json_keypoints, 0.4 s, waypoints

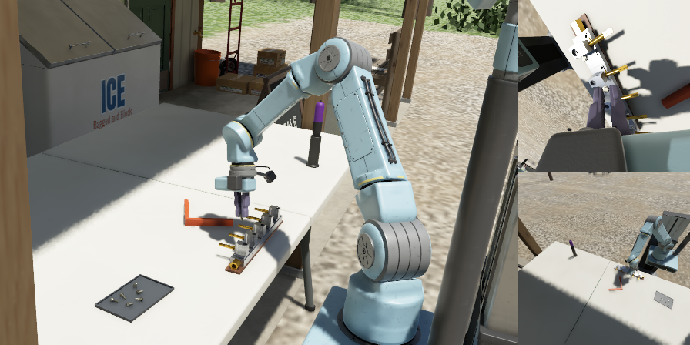R 448 -212 103, -19 24 -95, 93 -25 -25, 8. Base. Camera -12 1024 720, 31 -88 -36, -93 -36 9
{"arm": {"points": [471.1, -241.2, 217.0, 435.1, -208.3, 106.5, 461.3, -215.3, 99.4]}, "base": [0.0, 0.0, 0.000]}

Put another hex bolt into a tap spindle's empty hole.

{"arm": {"points": [420.8, -379.6, 196.4, 407.1, -320.1, 92.5, 427.0, -321.4, 91.1]}, "base": [0.0, -0.2, 0.000]}
